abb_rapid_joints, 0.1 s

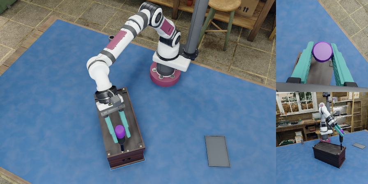R joints 11 32 69 17 75 85, 555 29 317, 40 48 -78, 77 -64 0, 35. Camera 835 221 1068, -51 -24 -82, -42 91 0
MoveAbsJ [11.0,32.0,68.7,16.8,74.7,85.3], vmax, fine, tool0;
g_MoveTo 34.6;

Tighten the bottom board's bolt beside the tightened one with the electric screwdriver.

MoveAbsJ [11.0,32.1,69.3,17.4,73.8,85.1], vmax, fine, tool0;
g_MoveTo 24.6;
